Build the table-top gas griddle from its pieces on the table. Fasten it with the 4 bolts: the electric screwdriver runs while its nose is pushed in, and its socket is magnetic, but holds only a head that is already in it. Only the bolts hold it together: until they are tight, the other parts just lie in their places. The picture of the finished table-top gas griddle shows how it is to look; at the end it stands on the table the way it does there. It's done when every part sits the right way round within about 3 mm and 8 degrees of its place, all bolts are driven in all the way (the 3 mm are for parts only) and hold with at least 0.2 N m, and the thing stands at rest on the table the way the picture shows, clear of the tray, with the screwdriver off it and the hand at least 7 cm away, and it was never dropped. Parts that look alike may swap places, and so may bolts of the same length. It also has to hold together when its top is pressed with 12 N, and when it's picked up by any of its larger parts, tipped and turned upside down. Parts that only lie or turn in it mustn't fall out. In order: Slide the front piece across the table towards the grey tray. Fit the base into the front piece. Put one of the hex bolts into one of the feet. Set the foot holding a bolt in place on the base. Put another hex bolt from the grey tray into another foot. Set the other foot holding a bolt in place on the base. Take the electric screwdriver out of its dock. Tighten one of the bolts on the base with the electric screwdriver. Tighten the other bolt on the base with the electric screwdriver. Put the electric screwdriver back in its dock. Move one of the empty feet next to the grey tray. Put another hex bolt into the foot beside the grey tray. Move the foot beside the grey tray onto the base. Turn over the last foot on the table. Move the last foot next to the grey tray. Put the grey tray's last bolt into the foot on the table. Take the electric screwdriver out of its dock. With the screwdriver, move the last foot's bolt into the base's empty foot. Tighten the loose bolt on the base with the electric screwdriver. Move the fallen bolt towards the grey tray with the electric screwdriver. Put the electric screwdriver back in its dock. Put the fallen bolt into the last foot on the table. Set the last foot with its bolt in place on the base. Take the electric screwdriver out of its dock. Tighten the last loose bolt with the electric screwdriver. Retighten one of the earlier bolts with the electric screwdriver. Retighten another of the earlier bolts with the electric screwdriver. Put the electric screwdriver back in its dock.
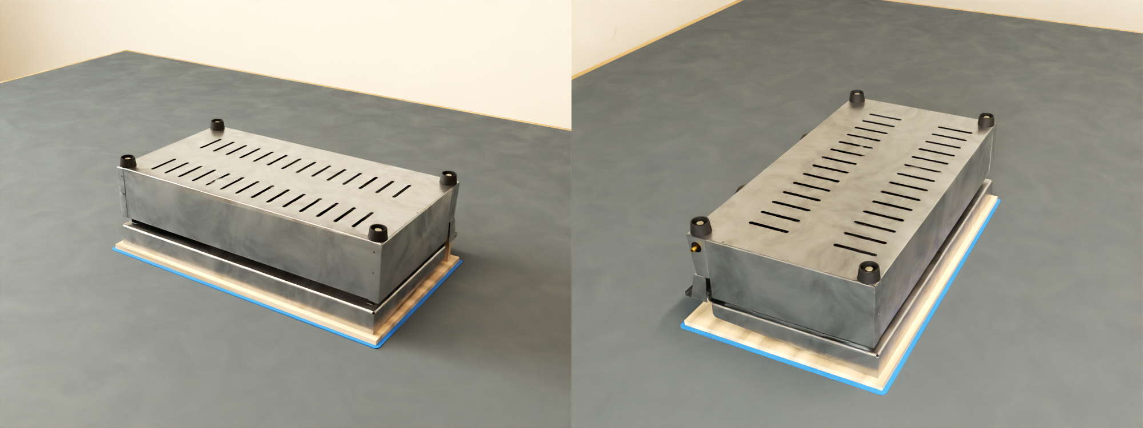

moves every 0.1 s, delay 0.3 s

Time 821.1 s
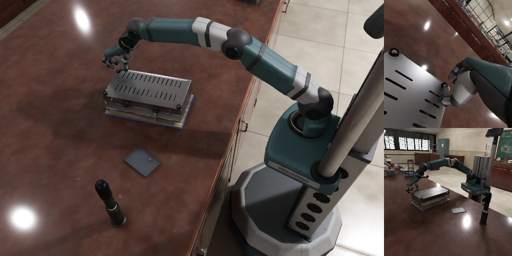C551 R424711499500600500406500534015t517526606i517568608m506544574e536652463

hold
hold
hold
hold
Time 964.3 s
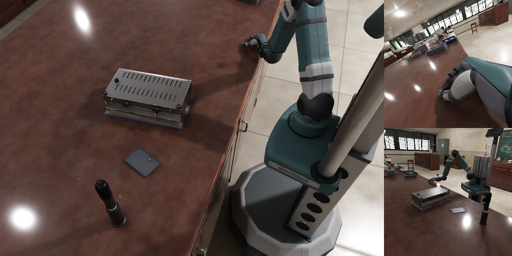C551 R566731578429544555562500579018t515524624i516570625m507543574e594630492

R501500500
hold
hold
R500501500
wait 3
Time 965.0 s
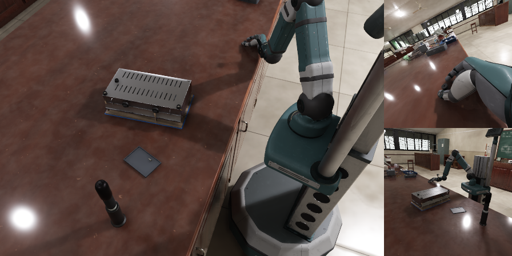C551 R566732578429544556562500579018t515524624i516570625m507543574e594630493

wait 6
R500501500
hold
hold
hold
hold
Rt499499501
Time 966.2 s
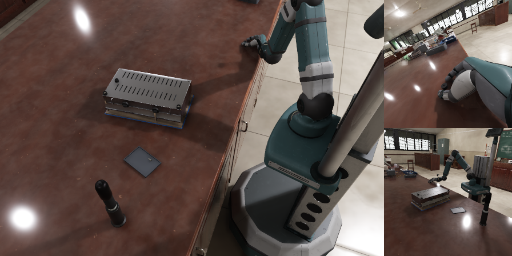C551 R566732578429544556562500579018t516524625i516570625m507543574e594630493

hold
hold
R500501500
hold
hold
Rt498499500
R501500500
hold
hold
Rt497499499
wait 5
Rt499503500i500496500
Rt499504500
Ri500495500
Rt500504500i500495500
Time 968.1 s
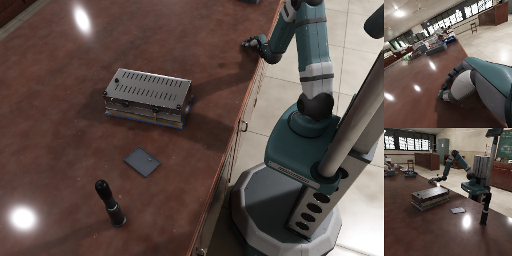C551 R566732578429544556562500579019t515523624i515569625m507543574e594630493

Rt500504500i500495500
Rt499504500i500495500
Rt499504500i500495500
Rt499504500i500495500
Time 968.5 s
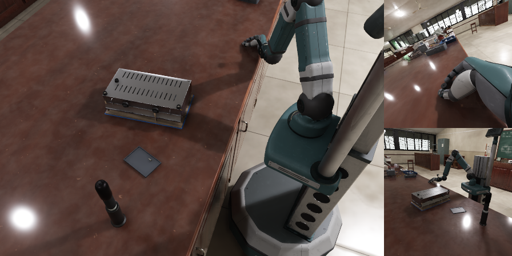C551 R566732578429544556562500579011t516527624i516563625m507543574e594630493

Rt499504500i500495500
Rt499502499i500497499
Rt500505499i501495498m500500498
Rm500500497
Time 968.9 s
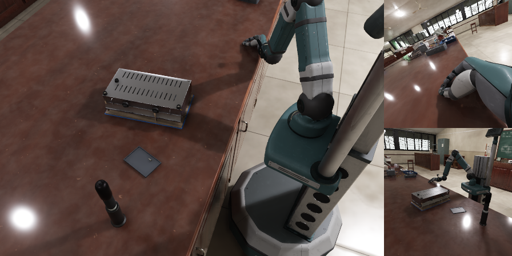C551 R566732578429544556562500579006t516530625i516559626m507543574e594630493

Rt500507498i501494498m500500497
Rm500500497
Rm500500497
Rm500500497
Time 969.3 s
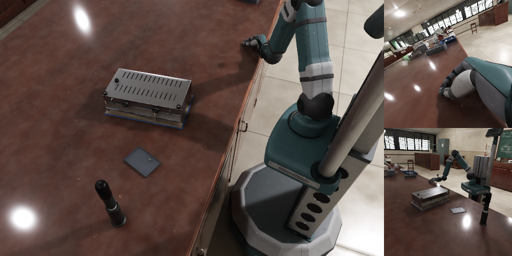C551 R566732578429544556562500579006t516530625i516558625m507543571e594630493

Rt500506499m500500497
hold
R500498500
R499491501
R499485501500499498500
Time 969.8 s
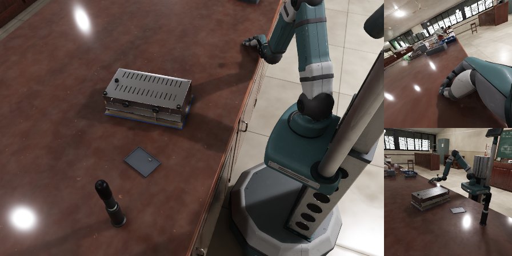C551 R566732578429544556562500579005t516531624i516558625m507544567e594630493

R499485500499497492500
R499489500498495486500
R499492501498493483500
R499494502498492482500
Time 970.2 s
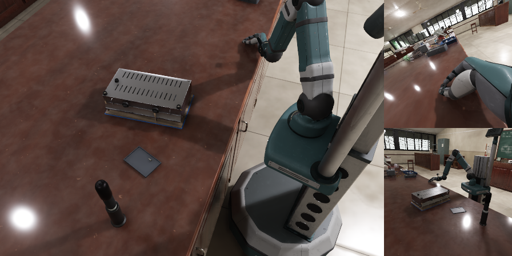C551 R566728578431547554560497580005t516531624i516558625m507544567e594627489

R499496501497492482500
R498496501497491483500
R498496501497491483500
R498496502498490483500
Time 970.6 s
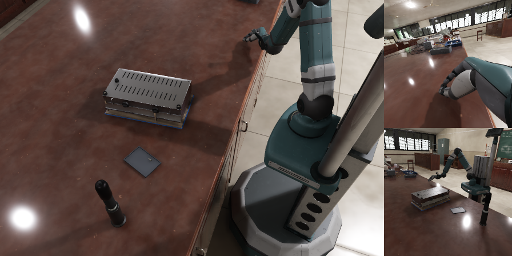C551 R566726579438563547551487585005t516531624i516558625m507544567e596623484

R498497502498490483500
R498497501497490483500
R498496501497489484500
R497497501497489484500
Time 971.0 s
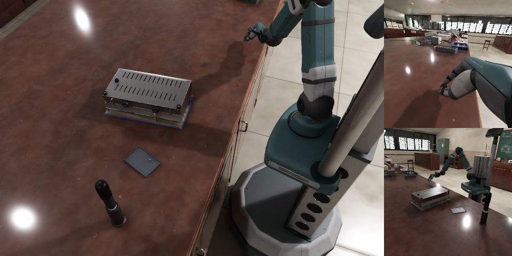C551 R566725579450579537535479591005t516531624i516558625m507544567e596621481

R497497501497489484500
R498497501497488484500
R498497501498488485500
R497498501498488485500
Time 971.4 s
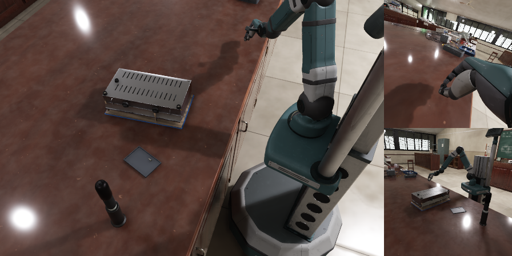C551 R566724579468591526513477597005t516531624i516558625m507544567e596620479

R497498500498487486500
R497498500499487486500
R498499500500487486500
R498499500501486486500
